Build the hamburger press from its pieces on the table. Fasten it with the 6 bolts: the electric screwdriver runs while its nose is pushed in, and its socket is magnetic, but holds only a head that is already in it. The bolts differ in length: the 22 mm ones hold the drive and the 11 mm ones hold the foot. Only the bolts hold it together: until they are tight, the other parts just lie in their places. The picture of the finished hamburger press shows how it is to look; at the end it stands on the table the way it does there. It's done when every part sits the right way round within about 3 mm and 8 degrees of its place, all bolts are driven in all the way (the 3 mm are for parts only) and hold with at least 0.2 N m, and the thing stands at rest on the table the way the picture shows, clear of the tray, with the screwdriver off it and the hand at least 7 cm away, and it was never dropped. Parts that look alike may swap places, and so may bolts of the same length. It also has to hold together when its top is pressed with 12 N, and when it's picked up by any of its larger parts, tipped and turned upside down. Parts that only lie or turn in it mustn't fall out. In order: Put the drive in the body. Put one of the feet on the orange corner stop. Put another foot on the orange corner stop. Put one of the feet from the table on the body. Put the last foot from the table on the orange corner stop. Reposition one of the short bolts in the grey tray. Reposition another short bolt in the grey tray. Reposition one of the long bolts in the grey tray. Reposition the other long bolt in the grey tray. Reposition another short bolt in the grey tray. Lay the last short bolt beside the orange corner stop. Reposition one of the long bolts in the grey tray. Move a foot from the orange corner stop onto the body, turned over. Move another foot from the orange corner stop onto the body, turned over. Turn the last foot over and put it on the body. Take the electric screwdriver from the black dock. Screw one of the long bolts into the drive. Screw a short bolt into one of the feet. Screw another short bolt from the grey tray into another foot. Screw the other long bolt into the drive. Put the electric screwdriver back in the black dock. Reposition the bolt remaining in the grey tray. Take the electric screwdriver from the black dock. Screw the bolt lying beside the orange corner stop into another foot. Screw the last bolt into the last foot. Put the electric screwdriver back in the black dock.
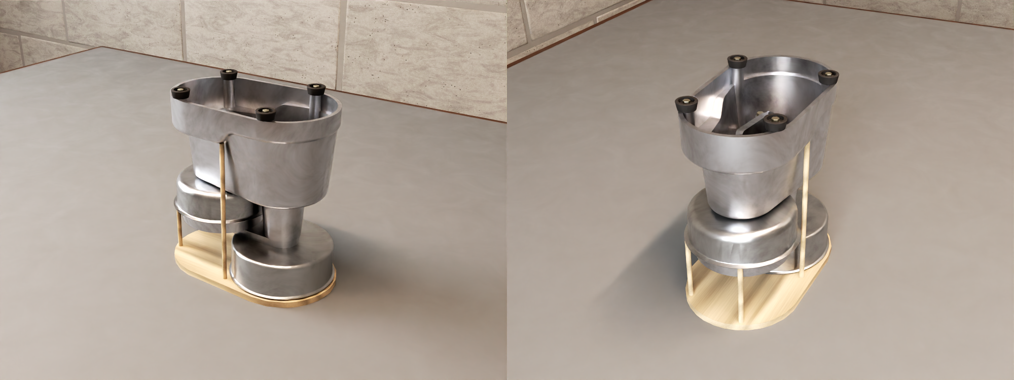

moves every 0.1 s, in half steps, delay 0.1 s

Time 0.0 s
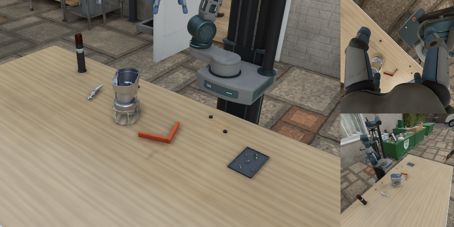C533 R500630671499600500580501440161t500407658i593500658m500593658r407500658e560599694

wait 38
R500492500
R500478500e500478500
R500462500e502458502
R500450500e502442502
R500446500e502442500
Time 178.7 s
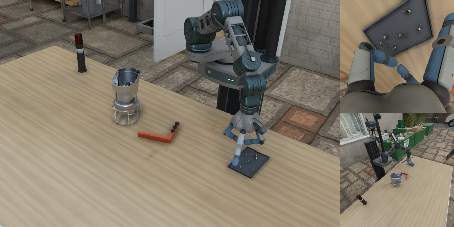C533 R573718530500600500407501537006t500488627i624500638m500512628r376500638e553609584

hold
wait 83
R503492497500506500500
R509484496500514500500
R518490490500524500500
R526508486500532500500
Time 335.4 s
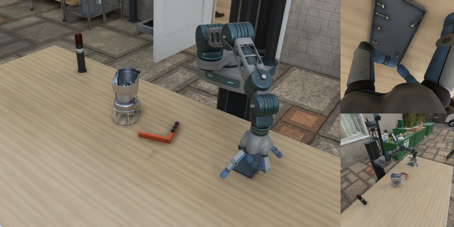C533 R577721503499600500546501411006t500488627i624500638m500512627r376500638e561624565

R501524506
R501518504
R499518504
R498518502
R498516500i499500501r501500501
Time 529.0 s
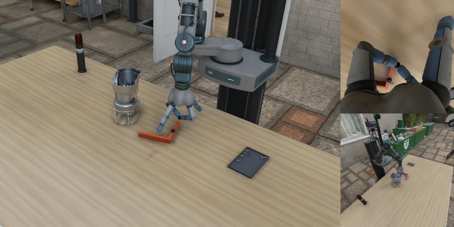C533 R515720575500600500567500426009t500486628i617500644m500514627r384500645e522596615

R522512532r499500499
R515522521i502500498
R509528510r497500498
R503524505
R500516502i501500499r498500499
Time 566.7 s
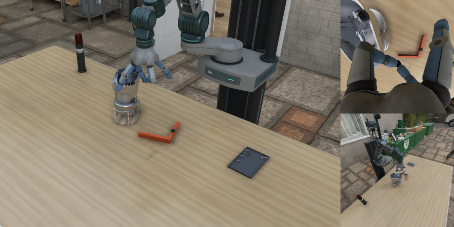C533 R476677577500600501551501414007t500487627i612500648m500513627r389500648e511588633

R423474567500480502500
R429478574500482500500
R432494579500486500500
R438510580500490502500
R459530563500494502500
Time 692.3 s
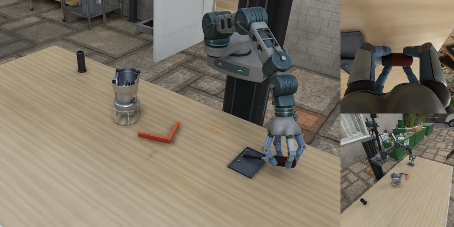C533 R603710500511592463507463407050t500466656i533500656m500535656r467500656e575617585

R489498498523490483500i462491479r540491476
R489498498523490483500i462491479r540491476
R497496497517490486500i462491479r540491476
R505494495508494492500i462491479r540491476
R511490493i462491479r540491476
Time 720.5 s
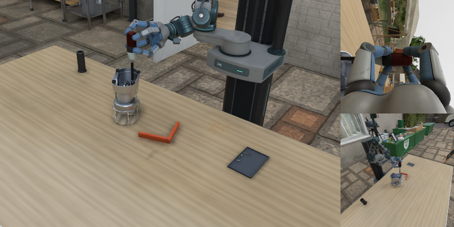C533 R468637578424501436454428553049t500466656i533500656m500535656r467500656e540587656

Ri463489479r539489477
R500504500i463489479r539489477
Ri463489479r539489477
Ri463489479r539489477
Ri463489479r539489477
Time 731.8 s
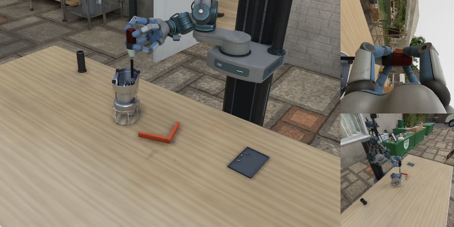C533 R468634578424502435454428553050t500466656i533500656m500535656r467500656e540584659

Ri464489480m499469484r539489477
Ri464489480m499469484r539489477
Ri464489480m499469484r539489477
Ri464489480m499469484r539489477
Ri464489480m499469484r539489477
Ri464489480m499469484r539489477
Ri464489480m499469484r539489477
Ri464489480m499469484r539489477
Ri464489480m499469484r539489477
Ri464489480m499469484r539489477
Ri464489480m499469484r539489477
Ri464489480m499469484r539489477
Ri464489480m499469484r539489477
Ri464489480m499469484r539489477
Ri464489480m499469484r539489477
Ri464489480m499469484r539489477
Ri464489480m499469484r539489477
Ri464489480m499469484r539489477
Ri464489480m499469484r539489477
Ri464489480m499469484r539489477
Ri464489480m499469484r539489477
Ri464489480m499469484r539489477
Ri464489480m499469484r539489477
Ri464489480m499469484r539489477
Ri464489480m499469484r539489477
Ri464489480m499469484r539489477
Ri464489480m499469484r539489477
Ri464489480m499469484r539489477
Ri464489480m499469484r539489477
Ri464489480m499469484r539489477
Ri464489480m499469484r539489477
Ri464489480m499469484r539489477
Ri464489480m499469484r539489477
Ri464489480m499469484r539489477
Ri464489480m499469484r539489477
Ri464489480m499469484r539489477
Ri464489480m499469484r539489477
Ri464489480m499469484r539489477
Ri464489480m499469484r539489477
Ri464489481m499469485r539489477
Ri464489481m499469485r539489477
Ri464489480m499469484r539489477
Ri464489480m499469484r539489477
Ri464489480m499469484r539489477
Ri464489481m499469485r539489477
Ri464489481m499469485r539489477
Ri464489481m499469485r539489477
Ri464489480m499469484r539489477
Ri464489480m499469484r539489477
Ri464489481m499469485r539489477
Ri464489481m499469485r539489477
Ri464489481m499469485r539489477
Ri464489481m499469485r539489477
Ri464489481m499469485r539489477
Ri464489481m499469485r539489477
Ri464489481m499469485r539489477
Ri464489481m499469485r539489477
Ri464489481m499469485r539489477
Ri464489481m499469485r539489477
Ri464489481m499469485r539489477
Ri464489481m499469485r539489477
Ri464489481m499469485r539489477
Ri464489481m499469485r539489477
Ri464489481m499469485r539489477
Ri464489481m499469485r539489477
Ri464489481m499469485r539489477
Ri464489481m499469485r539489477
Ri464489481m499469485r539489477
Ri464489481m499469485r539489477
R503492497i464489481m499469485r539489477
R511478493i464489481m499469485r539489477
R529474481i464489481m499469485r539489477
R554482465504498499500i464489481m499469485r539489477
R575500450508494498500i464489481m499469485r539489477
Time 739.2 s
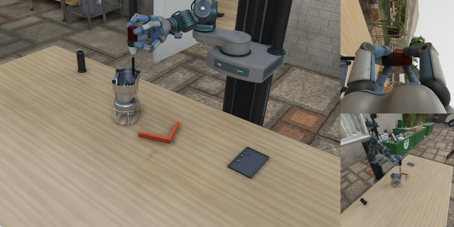C533 R470630576424502435454428553050t500466656i533500656m500535656r467500656e541583660

R586516444514490497500i464489481m499469485r539489477
R589528443518486498500i464489481m499469485r539489477
R589532443520484498500i464489481m499469485r539489477
R589534443522480497500i464489481m499469485r539489477
R588534445526478496500i464489481m499469485r539489477
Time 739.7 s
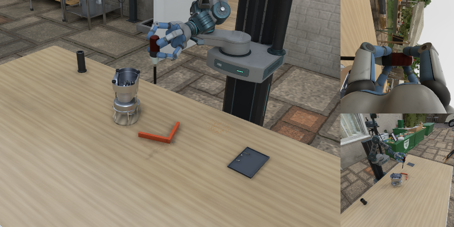C533 R492635562430512429448423538050t500466656i533500656m500535656r467500656e547583655

R586534446528476498500i464489481m499469485r539489477
R585536442528474498500i464489481m499469485r539489477
R585536440529474500500i464489481m499469485r539489477
R586534444529472500500i464489481m499469485r539489477
R588536445531468501500i464489481m499469485r539489477
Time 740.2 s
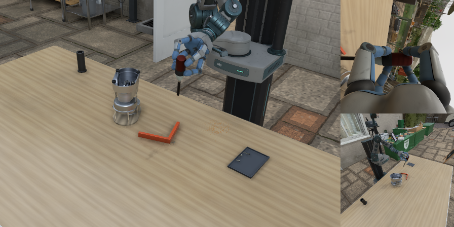C533 R515646546447532422442419506050t500466656i533500656m500535656r467500656e549582649

R584538446531468503500i464489481m499469485r539489477
R584540444531466503500i464489481m499469485r539489477
R585540442530466504500i464489481m499469485r539489477
R586538444530466504500i464489481m499469484r539489477
R586540444530464505500i464489481m499469484r539489477e512520446
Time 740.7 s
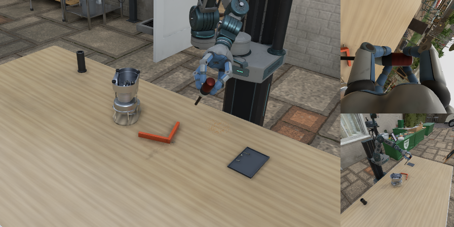C533 R538657531469553421448421467050t500466656i533500656m500535656r467500656e551583640

R584542444528464506500i464489481m499469484r539489477
R582544446526466506500i464489481m499469485r539489477
R584544444526466506500i464489481m499469485r539489477
R586544444524466507500i464489481m499469484r539489477
R584546446522468507500i464489481m499469484r539489477
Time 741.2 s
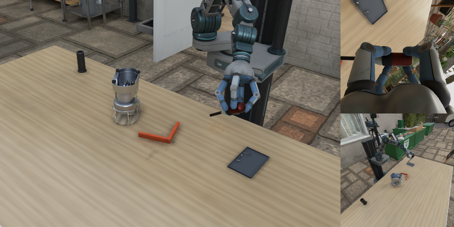C533 R561669516489572431468432434050t500466656i533500656m500535656r467500656e555589623

R584552446520468508500i464489481m499469484r539489477
R584554446518470506500i464489481m499469484r539489477
R582550444518474506500i465489481m499469484r539489477
R580550447513478505500i465489481m499469484r539489477
R582556446512482506500i465489481m499469484r539489477
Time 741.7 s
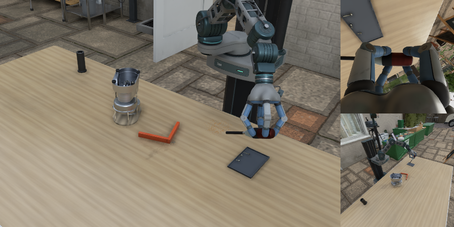C533 R583683502501584445493445417050t500466656i533500656m500535656r467500656e565600601

R574562454507488503500i465489481m499469484r539489476e551566437
R563564461i465489481m499469484r539489476
R538562477i465489481m499469484r539489477
R516550490498500500500i465489481m499469484r539489477
R497538503i465489481m499469484r539489477
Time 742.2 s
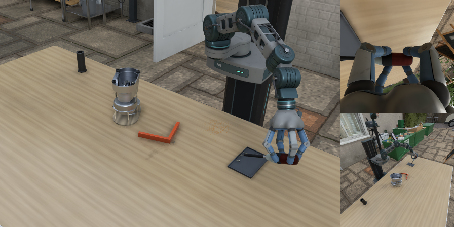C533 R601700490504587451502451413050t500466656i533500656m500535656r467500656e577615585

R487524507i465489481m499469484r539489477
R490512509i465489481m499469484r539489477
R495504505i465489481m499469484r539489477
Ri465489481m499469484r539489477
Ri465489481m498469484r539489477
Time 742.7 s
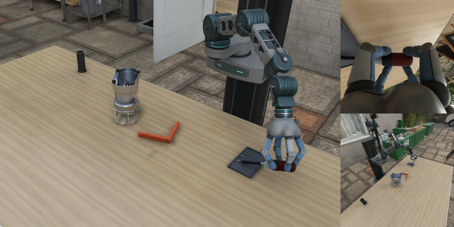C533 R599707491504587450502450413050t500466656i533500656m500535656r467500656e577618585

Ri465489481m498469484r539489477
Ri465489481m498469484r539489476
Ri465489481m498469484r539489476
Ri465489481m498469484r539489477
Ri465489481m498469484r539489477
Ri465489481m498469484r539489477
Ri465489481m498469484r539489476
Ri465489481m498469484r539489476
Ri465489481m498469484r539489477
Ri465489481m498469484r539489477
Ri465489481m498469484r539489476
Ri465489481m498469484r539489476
R498498502i465489481m498469484r539489476
R493500506i465489481m498469484r539489477
R489502507i465489481m498469484r539489477
R487502507i465489481m498469484r539489476
R490502509502500500500i465489481m498469484r539489476
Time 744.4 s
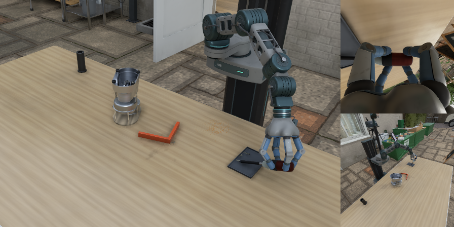C533 R598707492504587450502450413050t500466656i533500656m500535656r467500656e576617585

R492500508i465489481m498469484r539489476
R494498508i465489481m498469484r539489477
R495498505i465489481m498469484r539489477
R495498505498500500500i465489481m498469484r539489477
R495498505495502503500i465489481m498469484r539489477
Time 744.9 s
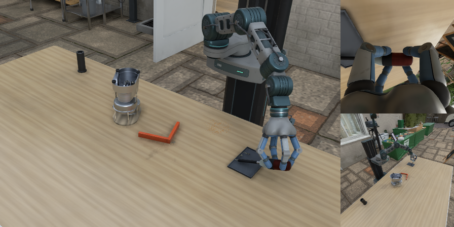C533 R596708494504587451502450413050t500466656i533500656m500535656r467500656e575617586

R497500505490506509500i465489481m498469484r539489477
R499500504485510514500i465489481m498469484r539489477
R501502506479512517500i465489481m498469484r539489477
R499502506478512519500i465489481m498469484r539489477
R499502506478512519500i465489481m498469484r539489477
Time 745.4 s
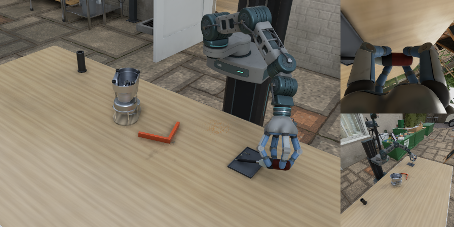C533 R596708494492580440502440420049t500466656i533500656m500535656r467500656e580616589

R499502504479512517500i465489481m498469484r539489477
R500500502481512515500i465489481m498469484r539489477
R503496497i465489481m498469484r539489477
R507492494i465489482m498469485r539489477
R512484489i465489482m498469485r539489477
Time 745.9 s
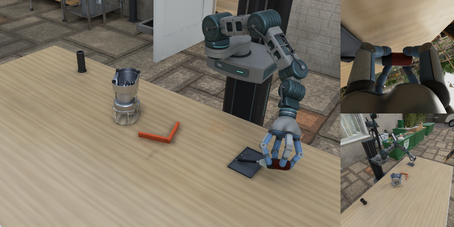C533 R596707494478569431504430429050t500466656i533500656m500535656r467500656e590620590

R516482490t500524489i465489481m498469484r539489476
R511486495498500502500i465489481m498469484r539489477
Ri465489481m498469484r539489477
Ri465489482m498469485r539489477
Ri465489482m498469485r539489477
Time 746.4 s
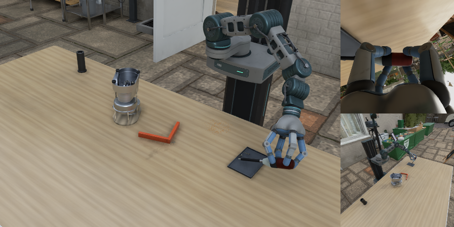C533 R599705492478568430504429429050t500466656i533500656m500535656r467500656e591620590

Ri465489482m498469485r539489477
Ri465489481m498469484r539489477
Ri465489481m498469484r539489477
Ri465489482m498469485r539489477
Ri465489482m498469485r539489477
Ri465489482m498469485r539489477
Ri465489481m498469484r539489477
Ri465489481m498469484r539489477
Ri465489482m498469485r539489477
Ri465489482m498469485r539489477
Ri465489482m498469485r539489477
Ri465489482m498469485r539489477
Ri465489482m498469485r539489477
Ri465489482m498469485r539489477
Ri465489482m498469485r539489477
Ri465489482m498469485r539489477
Ri465489482m498469485r539489477
Ri465489482m498469485r539489477
Ri465489482m498469485r539489477
Ri465489482m498469485r539489477
Ri465489482m498469485r539489477
Ri465489482m498469485r539489477
Ri465489482m498469485r539489477
Ri465489482m498469485r539489477
Ri465489482m498469485r539489477
Ri465489482m498469485r539489477
Ri465489482m498469485r539489477
Ri465489482m498469485r539489477
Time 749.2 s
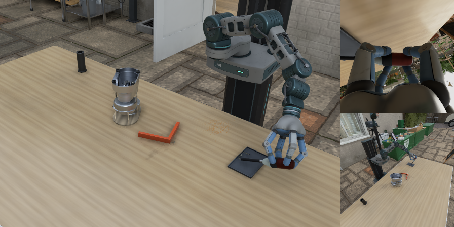C533 R599705492478568430504429430050t500466656i533500656m500535656r467500656e591620590

Ri465489482m498469485r539489477
Ri465489482m498469485r539489477
Ri465489482m498469485r539489477
Ri465489482m498469485r539489477
R500490500i465489482m498469485r539489477
R503476497i465489482m498469485r539489477
R505468495i465489482m498469485r539489477
R505466497i465489482m498469485r539489477
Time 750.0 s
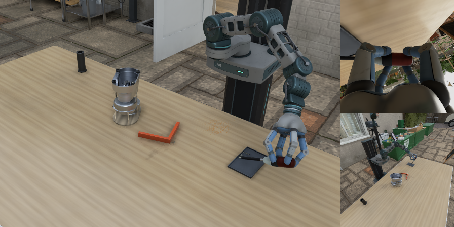C533 R599702492478568430504429429050t500466656i533500656m500535656r467500656e591619590

R502476498i465489482m498469485r539489477
R500488500i465489482m498469485r539489477
Ri465489482m498469485r539489477
Ri465489482m498469485r539489477
Ri465489482m498469485r539489477
Ri465489482m498469485r539489477
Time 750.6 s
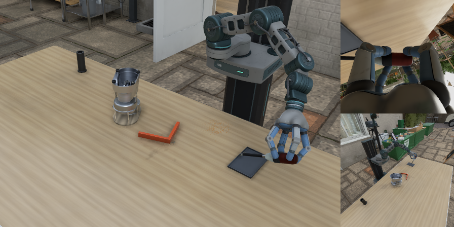C533 R600698491478568430504429430050t500466656i533500656m500535656r467500656e591617590

Ri465489482m498469485r539489477
Ri465489482m498469485r539489477
Ri465489482m498469485r539489477
Ri465489482m498469485r539489477
Ri465489482m498469485r539489477
Ri465489482m498469485r539489477
Ri465489482m498469485r539489477
Ri465489482m498469485r539489477
Ri465489482m498469485r539489477
Ri465489482m498469485r539489477
Ri465489482m498469485r539489477
Ri465489482m498469485r539489477
Ri465489482m498469485r539489477
Ri465489482m498469485r539489477
Ri465489482m498469485r539489477
Ri465489482m498469485r539489477
Ri465489482m498469485r539489477
Ri465489482m498469485r539489477
Ri465489482m498469485r539489477
Ri465489482m498469485r539489477
Ri465489482m498469485r539489477
Ri465489482m498469485r539489477
Ri465489482m498469485r539489477
Ri465489482m498469485r539489477
Ri465489482m498469485r539489477
Ri465489482m498469485r539489477
Ri465489482m498469485r539489477
Ri465489482m498469485r539489477
Ri465489482m498469485r539489477
Ri465489482m498469485r539489477
Ri465489482m498469485r539489477
Ri465489482m498469485r539489477
Ri465489482m498469485r539489477
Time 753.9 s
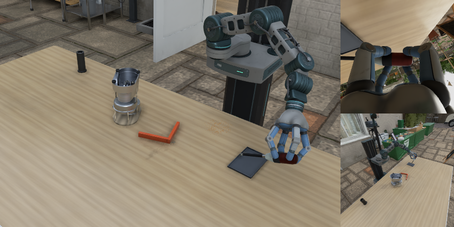C533 R600698491478568430504429430050t500466656i533500656m500535656r467500656e591617590

Ri465489482m498469485r539489477
Ri465489482m498469485r539489477
Ri465489482m498469485r539489477
Ri465489482m498469485r539489477
Ri465489482m498469485r539489477
Ri465489482m498469485r539489477
Ri465489482m498469485r539489477
Ri465489481m498469484r539489477
Ri465489481m498469484r539489477
Ri465489482m498469485r539489477
R497486503i465489482m498469485r539489477e491498506
R492470508i465489482m498469485r539489477
R473454518500502498500i465489481m498469484r539489477
R457446528500504498500i465489482m498469485r539489477
R438436535495508495500i465489482m498469485r539489477
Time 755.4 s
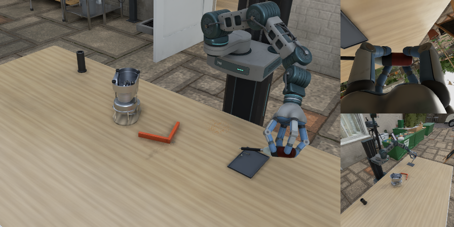C533 R596692494478568430503429430050t500466656i533500656m500535656r467500656e588614593

R425438542490512494500i465489482m498469485r539489477
R418444547488516491500i465489481m498469484r539489477
R415446552487520489500i465489482m498469485r539489477
R412448553485522489500i465489482m498469485r539489477
R413450551483522489500i465489482m498469485r539489477e454470558
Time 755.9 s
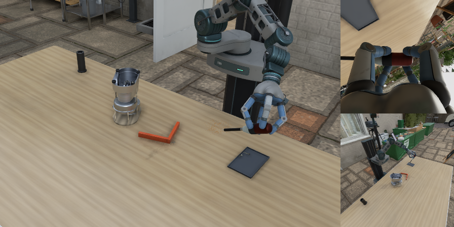C533 R576677505473563427488423438050t500466656i533500656m500535656r467500656e575600607

R415452550481524490500i465489482m498469485r539489477
R415452552481526488500i465489482m498469485r539489477
R415450552479526488500i465489482m498469485r539489477
R414456553479526488500i465489482m498469485r539489477
R415460552477526489500i465489482m498469485r539489477
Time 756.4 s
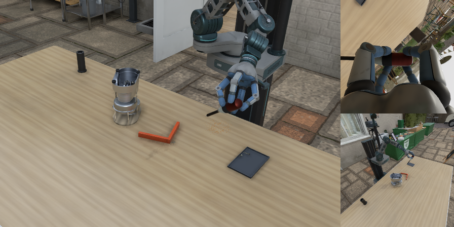C533 R554664519463552423468415458050t500466656i533500656m500535656r467500656e564592622

R414460553475526489500i465489482m498469485r539489477
R414462553475526491500i465489482m498469485r539489477
R413464551475526491500i465489482m498469485r539489477
R413466551473526492500i465489482m498469485r539489477
R413462551474526494500i465489482m498469485r539489477
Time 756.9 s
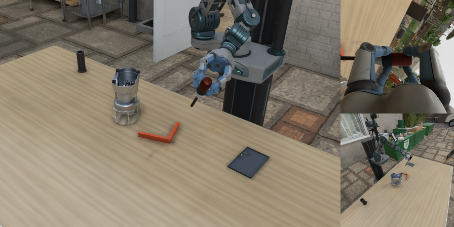C533 R531654533450539423453413487050t500466656i533500656m500535656r467500656e557588634

R413460551474526496500i465489482m498469485r539489477
R413458551474524496500i465489482m498469485r539489477
R411460549474522496500i465489482m498469485r539489477
R409462550475522498500i465489482m498469485r539489477e482502529
R409464550477520499500i465489482m498469485r539489477
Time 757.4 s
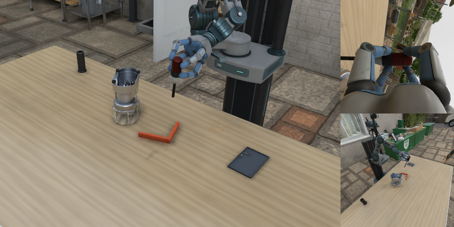C533 R507643546435523428449416519050t500466656i533500656m500535656r467500656e552586642

R411466551477518499500i465489482m498469485r539489477
R411466551478518501500i465489482m498469485r539489477
R411466551480518501500i465489482m498469485r539489477
R412466553482514500500i465489482m498469485r539489477
R410468555482512502500i465489482m498469485r539489477
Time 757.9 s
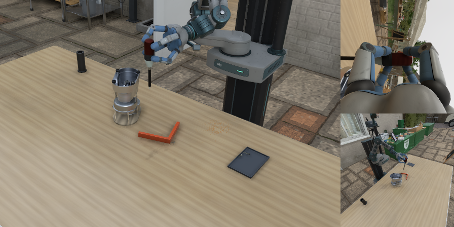C533 R483634559424510436454423543050t500466656i533500656m500535656r467500656e546586648

R408472556484512504500i465489482m498469485r539489477
R408474556486510503500i465489482m498469485r539489477
R408478554490508502500i465489482m498469485r539489477
R410484553i465489482m498469485r539489477
R428504543i465489482m498469485r539489477
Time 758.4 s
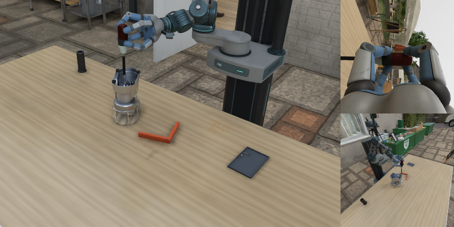C533 R458628574418501442459428556050t500466656i533500656m500535656r467500656e538585655

R451526530i465489482m498469485r539489477
R476538514i465489482m498469485r539489477
R493534504i465489482m498469485r539489477
R500518502i465489482m498469485r539489477
Ri465489482m498469485r539489477
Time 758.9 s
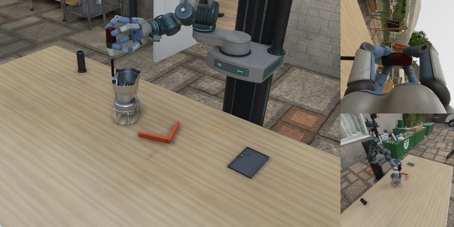C533 R449634580418501442459428556050t500466656i533500656m500535656r467500656e532586656

Ri465489482m498469485r539489477
R502500500500500498500i465489482m498469485r539489477
Ri465489482m498469485r539489477
R500498500i465489482m498469485r539489477
Ri465489482m498469485r539489477
Ri465489482m498469485r539489477
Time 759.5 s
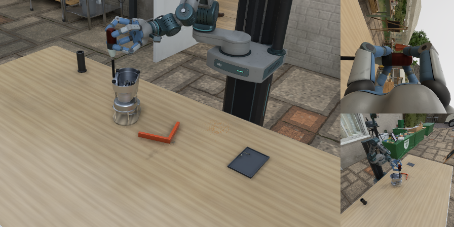C533 R449635580419502442459428556050t500466656i533500656m500535656r467500656e532587656

Ri465489482m498469485r539489477
Ri465489482m498469485r539489477
Ri465489482m498469485r539489477
Ri465489482m498469485r539489477
Ri465489482m498469485r539489477
Ri465489482m498469485r539489477
R502500500i465489482m498469485r539489477
R502504500i465489482m498469485r539489477
R502508500i465489482m498469485r539489477
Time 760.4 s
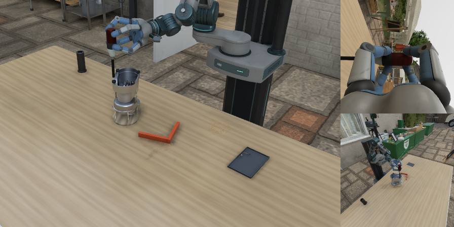C533 R449635580419502442459428556050t500466656i533500656m500535656r467500656e532587656

Ri465489482m498469485r539489477
Ri465489482m498469485r539489477
R500498502i465489482m498469485r539489477
Ri465489482m498469485r539489477
Ri465489482m498469485r539489477
Ri465489482m498469485r539489477
Ri465489482m498469485r539489477
Ri465489482m498469485r539489477
Ri465489482m498469485r539489477
Ri465489482m498469485r539489477
Ri465489482m498469485r539489477
Ri465489482m498469485r539489477
Ri465489482m498469485r539489477
Ri465489482m498469485r539489477
R500502500i465489482m498469485r539489477
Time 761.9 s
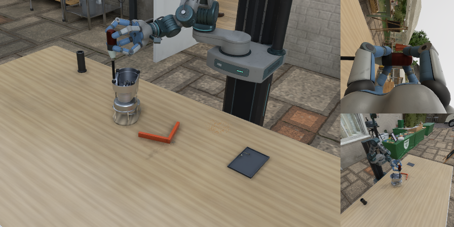C533 R450636580419502442459428556050t500466656i533500656m500535656r467500656e532587655

R502506500i465489482m498469485r539489477
R500508500i465489482m498469485r539489477
R500508498498500500500i465489482m498469485r539489477
R498504500i465489482m498469485r539489477
Ri465489482m498469485r539489477
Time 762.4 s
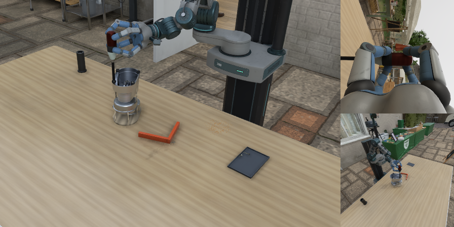C533 R449638579419501442459428556050t500466656i533500656m500535656r467500656e531588654

Ri465489482m498469485r539489477
Ri465489482m498469485r539489477
Ri465489482m498469485r539489477
Ri465489482m498469485r539489477
Ri465489482m498469485r539489477
Ri465489482m498469485r539489477
Ri465489482m498469485r539489477
Ri465489482m498469485r539489477
Ri465489482m498469485r539489477
Ri465489482m498469485r539489477
Ri465489482m498469485r539489477
Ri465489482m498469485r539489477
Ri465489482m498469485r539489477
R502500502i465489482m498469485r539489477
R503500503i465489482m498469485r539489477
R498500502i465489482m498469485r539489477
